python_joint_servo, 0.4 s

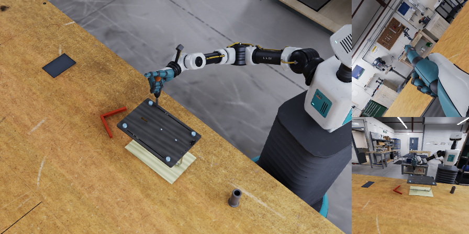R joints 25 56 98 94 -25 59, 618 -389 363, 52 85 7, 85 -53 3, 0, tips 64 96 80, 22 31 65, 5 29 64, -11 30 67, -28 38 71. Torso joints 287. Base. Camera 1193 520 1703, -35 -47 -81, -84 54 5
arm.servo_j([0.445, 0.977, 1.706, 1.646, -0.440, 1.022])
arm.gripper.move(0.000)
arm.move_thumb(0.064, 0.096, 0.080)
arm.move_index(0.022, 0.031, 0.065)
arm.move_middle(0.005, 0.029, 0.064)
arm.move_ring(-0.011, 0.030, 0.067)
arm.move_little(-0.028, 0.038, 0.071)
torso.move(0.287)
base.move(0.000, 0.000, 0.000)

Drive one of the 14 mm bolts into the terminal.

arm.servo_j([0.445, 0.963, 1.699, 1.640, -0.447, 1.014])
arm.move_index(0.022, 0.035, 0.062)
arm.move_middle(0.005, 0.033, 0.058)
arm.move_ring(-0.011, 0.032, 0.061)
arm.move_little(-0.028, 0.039, 0.070)
